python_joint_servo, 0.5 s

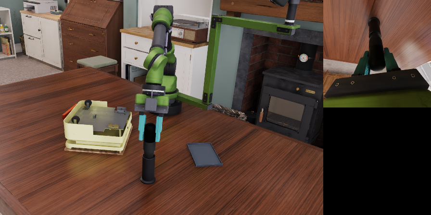R joints -33 34 4 79 -18 53 -12, 463 333 920, 30 21 -93, -59 81 0, 37. Camera 1057 870 1362, -70 -59 -40, -66 75 5
arm.servo_j([-0.571, 0.588, 0.077, 1.386, -0.307, 0.926, -0.207])
arm.gripper.move(0.037)

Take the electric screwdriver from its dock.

arm.servo_j([-0.573, 0.549, 0.076, 1.311, -0.339, 1.063, -0.257])
arm.gripper.move(0.027)
